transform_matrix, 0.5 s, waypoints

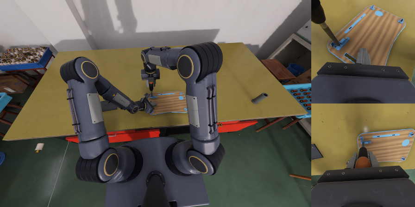R 519 -17 168, 0 0 -100, 0 -100 0, 34. L 442 -38 26, 39 -67 -63, -86 -50 0, 0. Base. Camera 40 -6 719, 51 -5 -86, -9 -100 0
right matrix: 1.000 -0.001 0.000 0.519 -0.001 -1.000 0.001 -0.017 0.000 -0.001 -1.000 0.168; gripper: 0.034
left matrix: 0.320 -0.864 0.389 0.442 -0.548 -0.503 -0.668 -0.038 0.773 0.001 -0.635 0.026; gripper: 0.000
base: 0.000 0.000 0.000

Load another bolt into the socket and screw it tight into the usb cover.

right matrix: 1.000 -0.001 0.001 0.519 -0.001 -1.000 0.000 -0.017 0.001 0.000 -1.000 0.165; gripper: 0.024
left matrix: 0.326 -0.864 0.384 0.442 -0.553 -0.503 -0.664 -0.037 0.767 0.004 -0.642 0.022; gripper: 0.004
